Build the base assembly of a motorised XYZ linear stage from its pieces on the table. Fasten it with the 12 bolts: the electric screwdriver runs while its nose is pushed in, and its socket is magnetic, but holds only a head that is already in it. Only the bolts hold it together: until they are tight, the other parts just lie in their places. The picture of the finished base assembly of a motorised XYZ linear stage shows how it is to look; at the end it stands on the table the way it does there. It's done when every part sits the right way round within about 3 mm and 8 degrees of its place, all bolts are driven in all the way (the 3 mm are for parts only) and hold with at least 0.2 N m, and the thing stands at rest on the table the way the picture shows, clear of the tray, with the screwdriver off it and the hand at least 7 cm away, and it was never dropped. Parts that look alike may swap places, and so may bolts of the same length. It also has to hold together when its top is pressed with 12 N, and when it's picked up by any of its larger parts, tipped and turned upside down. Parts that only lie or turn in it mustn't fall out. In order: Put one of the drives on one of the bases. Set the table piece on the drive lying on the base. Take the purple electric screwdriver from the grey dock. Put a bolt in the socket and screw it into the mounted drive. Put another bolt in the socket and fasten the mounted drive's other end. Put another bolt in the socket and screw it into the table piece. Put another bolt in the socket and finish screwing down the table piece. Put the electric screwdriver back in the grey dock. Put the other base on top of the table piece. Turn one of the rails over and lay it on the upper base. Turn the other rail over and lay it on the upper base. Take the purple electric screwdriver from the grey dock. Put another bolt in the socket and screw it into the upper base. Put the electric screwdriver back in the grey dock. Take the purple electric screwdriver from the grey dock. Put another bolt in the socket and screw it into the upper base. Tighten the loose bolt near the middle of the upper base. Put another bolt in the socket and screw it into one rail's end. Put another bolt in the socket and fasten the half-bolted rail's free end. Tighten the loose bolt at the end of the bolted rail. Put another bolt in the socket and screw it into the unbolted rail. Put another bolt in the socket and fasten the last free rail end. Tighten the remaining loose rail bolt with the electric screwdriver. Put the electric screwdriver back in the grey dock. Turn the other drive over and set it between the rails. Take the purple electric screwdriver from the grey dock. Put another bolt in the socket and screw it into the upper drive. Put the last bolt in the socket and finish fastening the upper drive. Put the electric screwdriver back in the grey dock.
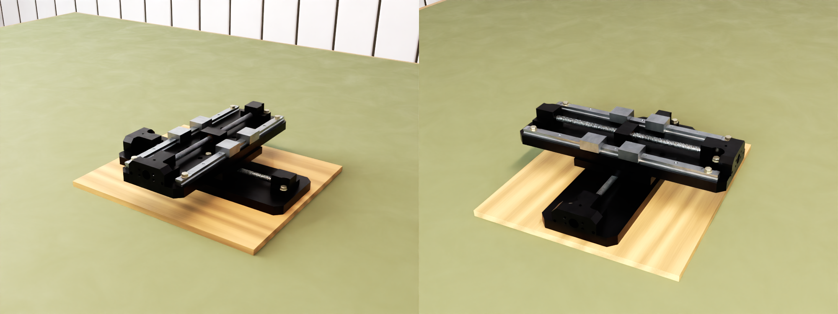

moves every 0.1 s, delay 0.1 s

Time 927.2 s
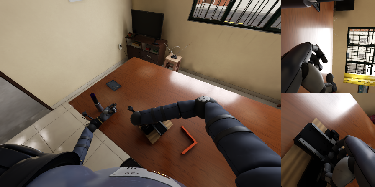C550 R516663317510599489577500564004t518534606i518560607m506545562r490543556l478542551e565584302 L452647343587457525504455411016t517475606i517432608m506457574r490460566l479461559e421630235 E509550

hold
hold
hold
hold
hold
hold
hold
hold
hold
hold
hold
hold
hold
hold
Rt500511494
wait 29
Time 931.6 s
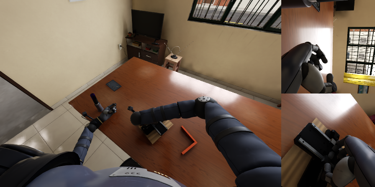C550 R516663317510599489577500564004t518534606i518560607m506545562r490543556l478542551e565584302 L452647343587457525504455411016t517475606i517432608m506457574r490460566l479461559e421630235 E509550

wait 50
Rt501511494
hold
hold
hold
hold
hold
hold
hold
Rt501508496i502492496
Rt500502499i500498499
Rt500499500i500501500
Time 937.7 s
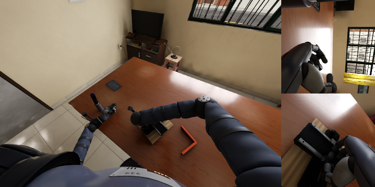C550 R516663317510599489577500564004t518534606i518560607m506545562r490543556l478542551e565584302 L452647343587457525504455411016t517475606i517432608m506457574r490460566l479461559e421630235 E509550

Rt500498501i499502500
hold
Rt500498500m500499502r500499502l500499502
Rt500496499i500503500m500499506r500499505l500499504
Rm500500507r500497506l500498505
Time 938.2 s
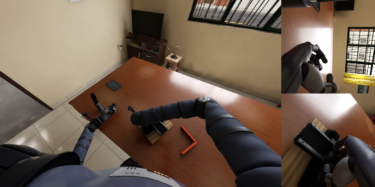C550 R516663317510599489577500564007t518532607i518562607m506544564r490542557l479541552e565584302 L452647343587457525504455411016t517475606i517432608m506457574r490460566l479461559e421630235 E509550

Rt500497500m500500506r500498506l500498505
Rm500500506r500499505l500499504
Rl500500503
Rm500500503r500501502l500500502
R500498500
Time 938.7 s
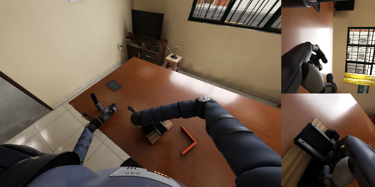C550 R516663317510599489577500564011t518528606i518565607m506544573r490540565l479539558e565584302 L452647343587457525504455411016t517475606i517432608m506457574r490460566l479461559e421630235 E509550

R500492499r500500501
R500485500
R501479500500500499500
R500477500
R500482500
